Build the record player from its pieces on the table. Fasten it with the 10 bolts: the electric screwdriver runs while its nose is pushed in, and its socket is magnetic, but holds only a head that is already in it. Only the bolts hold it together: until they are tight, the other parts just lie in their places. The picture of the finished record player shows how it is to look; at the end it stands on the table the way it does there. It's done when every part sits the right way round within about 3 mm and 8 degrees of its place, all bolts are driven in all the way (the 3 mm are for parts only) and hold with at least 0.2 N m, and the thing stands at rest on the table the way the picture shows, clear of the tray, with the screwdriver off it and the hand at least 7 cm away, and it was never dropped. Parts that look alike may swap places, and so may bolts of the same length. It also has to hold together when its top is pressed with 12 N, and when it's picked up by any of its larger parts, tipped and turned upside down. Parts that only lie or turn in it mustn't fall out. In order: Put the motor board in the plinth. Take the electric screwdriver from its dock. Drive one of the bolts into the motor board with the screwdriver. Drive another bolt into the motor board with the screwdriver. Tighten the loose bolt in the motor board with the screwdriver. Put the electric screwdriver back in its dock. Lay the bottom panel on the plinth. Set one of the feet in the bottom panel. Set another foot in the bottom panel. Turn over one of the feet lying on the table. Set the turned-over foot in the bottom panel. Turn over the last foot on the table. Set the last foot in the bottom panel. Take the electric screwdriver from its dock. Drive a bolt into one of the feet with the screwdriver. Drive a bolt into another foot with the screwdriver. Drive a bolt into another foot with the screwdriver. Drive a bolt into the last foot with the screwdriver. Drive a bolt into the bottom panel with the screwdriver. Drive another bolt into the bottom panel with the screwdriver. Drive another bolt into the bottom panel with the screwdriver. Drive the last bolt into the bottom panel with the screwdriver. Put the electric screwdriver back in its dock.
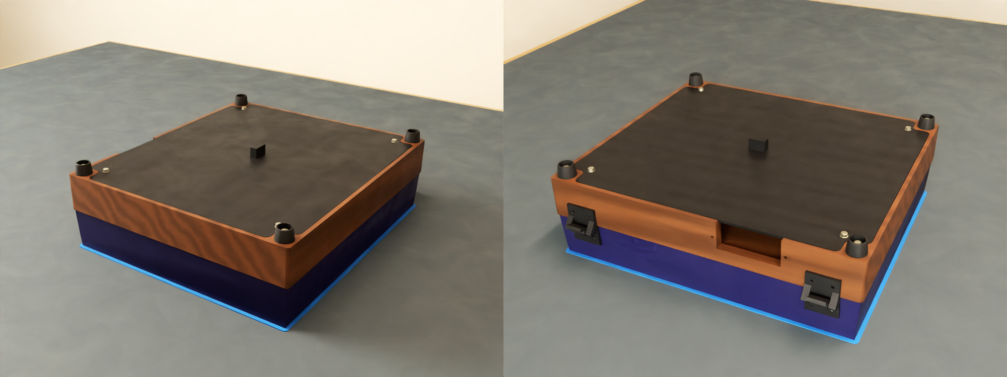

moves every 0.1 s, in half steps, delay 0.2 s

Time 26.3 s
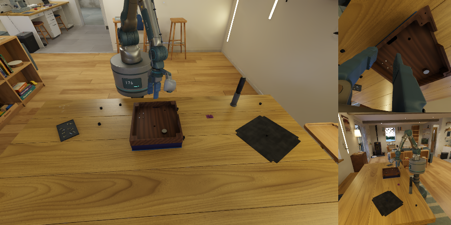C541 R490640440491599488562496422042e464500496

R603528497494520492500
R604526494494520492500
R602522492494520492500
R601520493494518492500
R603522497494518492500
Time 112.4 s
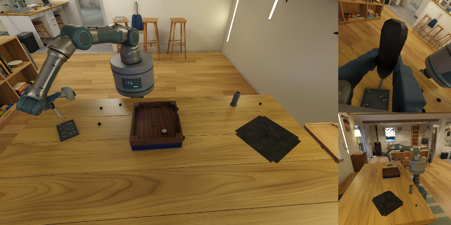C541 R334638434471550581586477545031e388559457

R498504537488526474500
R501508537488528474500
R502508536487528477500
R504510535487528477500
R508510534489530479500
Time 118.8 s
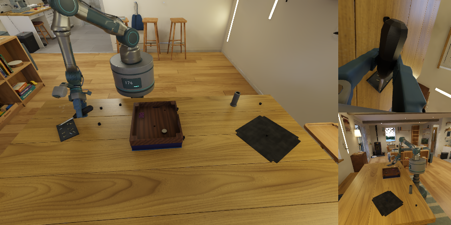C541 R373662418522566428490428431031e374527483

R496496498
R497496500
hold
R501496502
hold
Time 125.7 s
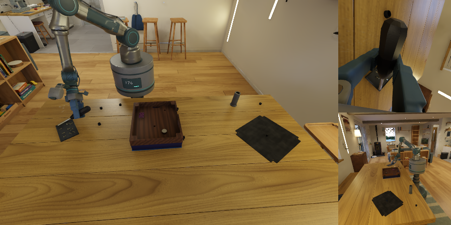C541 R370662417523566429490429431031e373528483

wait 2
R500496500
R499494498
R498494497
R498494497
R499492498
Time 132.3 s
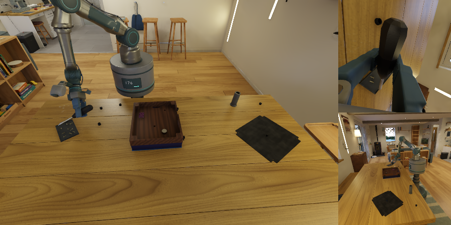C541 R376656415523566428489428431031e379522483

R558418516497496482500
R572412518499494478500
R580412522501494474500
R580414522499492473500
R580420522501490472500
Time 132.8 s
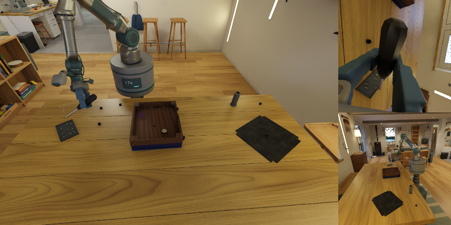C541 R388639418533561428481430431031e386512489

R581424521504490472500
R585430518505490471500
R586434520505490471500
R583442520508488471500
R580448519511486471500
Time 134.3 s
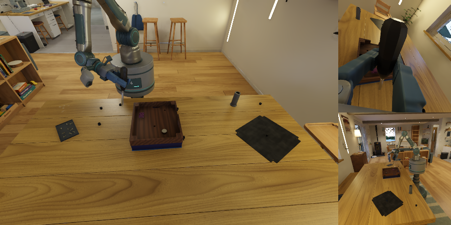C541 R453609426587535466470482406031e410501488

R567536492520486487500
R551538494516490491500
R530530497511494494500
R514520499
R504506502
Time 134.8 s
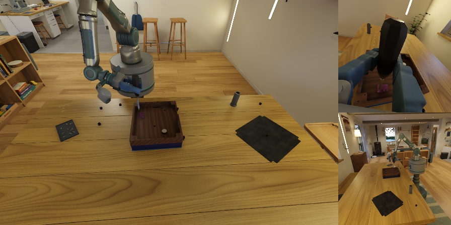C541 R467618424594530481480500402031e415511476

hold
hold
R501498502
hold
hold
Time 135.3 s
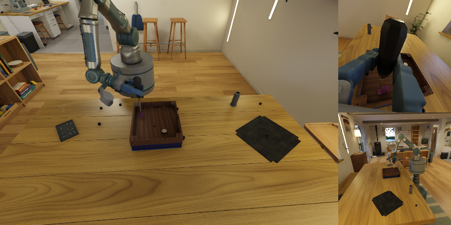C541 R468620424594529482480501402031e416513473

hold
hold
hold
hold
hold
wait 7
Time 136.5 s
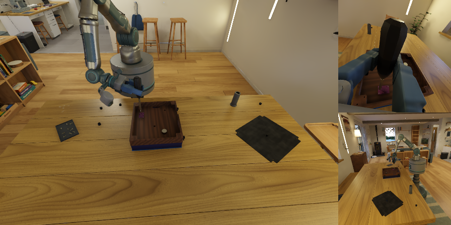C541 R468620424594529482480501402031e416513473

hold
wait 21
R498498501
R494500502
R491502502502500499500
R490506500
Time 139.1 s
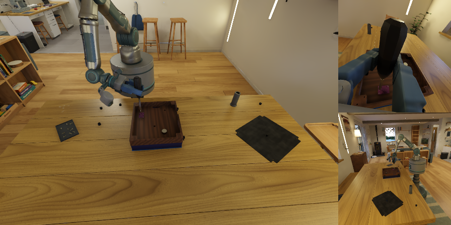C541 R468620424594529482480501402031e415514473

R493508500
R496506501
hold
R500498503
hold
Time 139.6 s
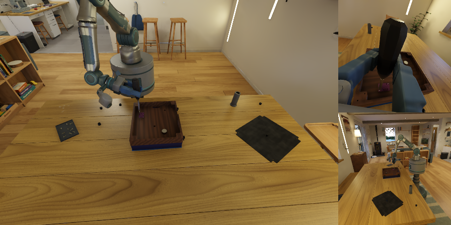C541 R466622424594529482481502402031e414516471

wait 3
R501498502
R501500502
R501500502
R501500502
R501500502
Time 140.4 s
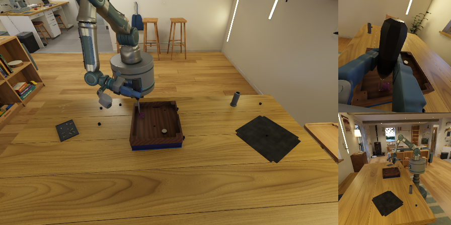C541 R466623424594529482481502402031e414516471

R501502502
hold
R500500503
R500500503
hold
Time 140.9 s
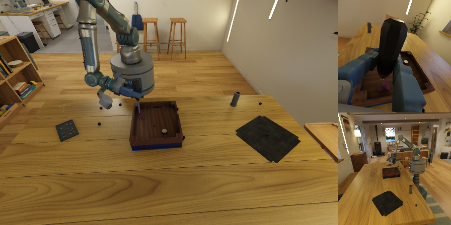C541 R466624424594529482481502402031e413517470

R501496502
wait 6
R501498504
R501500504
hold
R501500502
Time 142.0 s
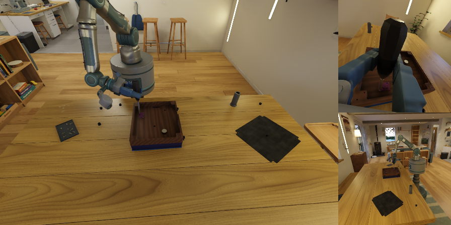C541 R466624424594529482481502402031e413517470

R501500502
R501502502
R501502502
hold
R501500502
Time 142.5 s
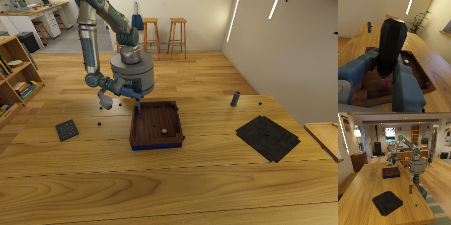C541 R466625424594529482480502402031e413518469

R502500503
R502502503
R501496502
hold
hold
hold
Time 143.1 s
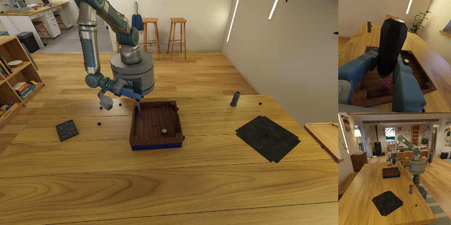C541 R466625424594529482481502402031e413518469

hold
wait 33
R501498504
hold
R501498504
hold
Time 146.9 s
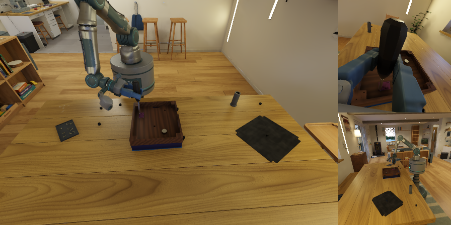C541 R467625424594529482480502402031e413518469

R500498503
R498498504
R498498501
hold
R500498500
R502498499
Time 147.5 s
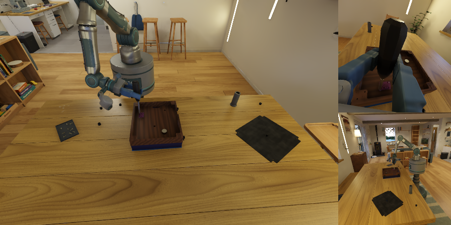C541 R466625424594529482480502402031e413518469

hold
R503498500
R502496503
R504496505
hold
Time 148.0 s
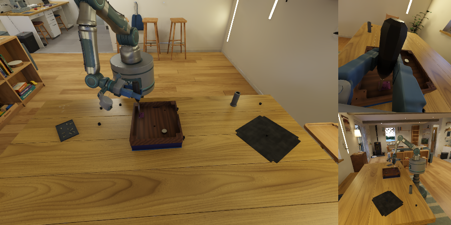C541 R466626423594529482481503402031e413518469

hold
R500498503
hold
hold
R501498502
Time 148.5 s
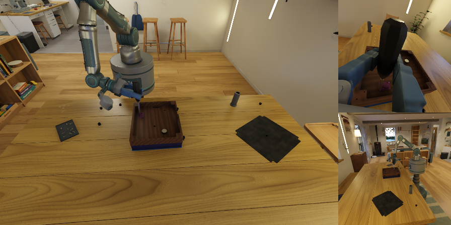C541 R466626424594529482481502402031e413518469

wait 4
R501502502
R501504502
R501506502
R502506503
R502506503
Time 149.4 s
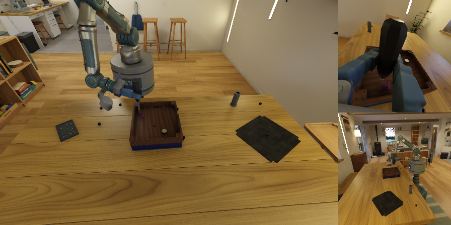C541 R466626424594529482481502402031e413519469

hold
hold
hold
hold
hold
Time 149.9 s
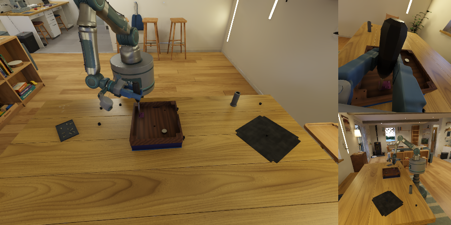C541 R466627424594529482480502402031e413519468

hold
hold
hold
hold
hold
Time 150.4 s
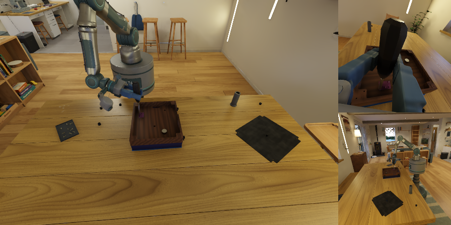C541 R466627424594529482481502402031e413519468

hold
hold
hold
hold
hold
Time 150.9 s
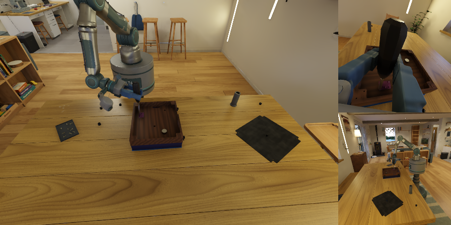C541 R466627424594529482481502402031e413519468

hold
hold
hold
hold
hold
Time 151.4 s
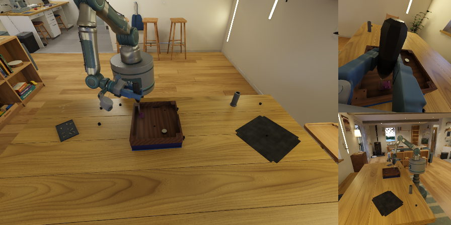C541 R466627424594529482481502402031e413519468

hold
hold
hold
hold
hold
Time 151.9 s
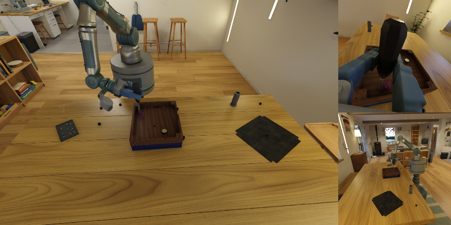C541 R466627424594529482481502402031e413519468

hold
hold
hold
hold
hold
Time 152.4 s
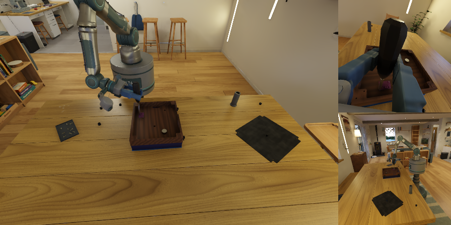C541 R466627424594529482481502402031e413519468

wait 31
R502498503
R502490503
R502480503
R501472502
R496470501
R480466497497500500500
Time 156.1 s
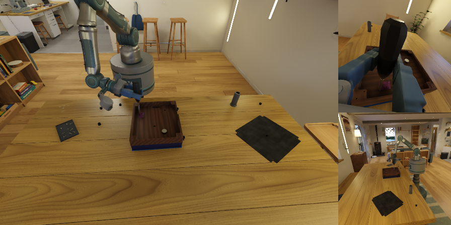C541 R466625424594529482480502402031e414517470

R465460494
R441456489496500501500
R423460486494502502500
R411470482491502502500
R407478481492502503500
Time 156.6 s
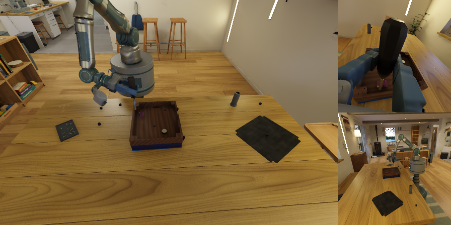C541 R459617422594529481480500402031e410513475

R405486482492502503500
R405488482492502506500
R407494481492502506500
R409500479493502508500
R407504478495502506500
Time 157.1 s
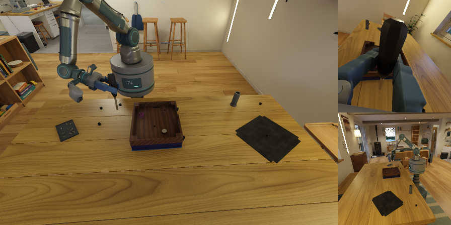C541 R433612417592531477479492403031e396514479

R408506475495502506500
R409512474495502506500
R413518476494502509500
R412524477494504509500
R413528476496504508500
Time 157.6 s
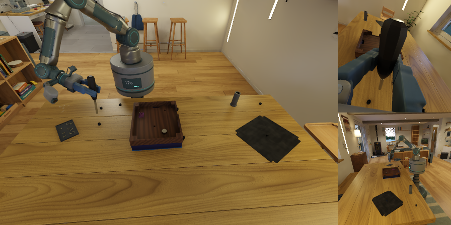C541 R408615410590535475478486403031e385522479

R412532474497504510500
R414534470497504510500
R418536472499504511500
R421540475499506511500
R427540478497506510500
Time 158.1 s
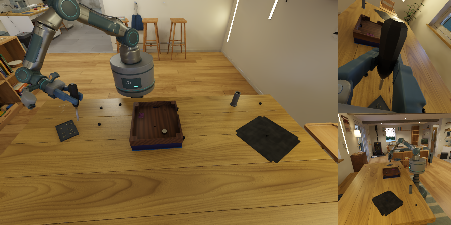C541 R385623403587541472478481404031e374535477

R436538479499504508500
R453530485500502507500
R473518491499502506500
R489506496
hold
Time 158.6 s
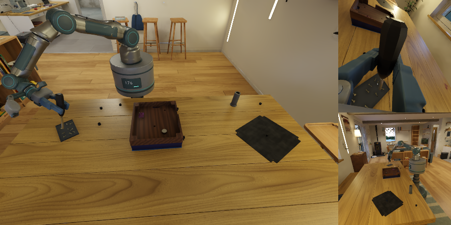C541 R370633398583546470477479405031e368547475

hold
hold
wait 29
R501498504
R501502504
R500508507
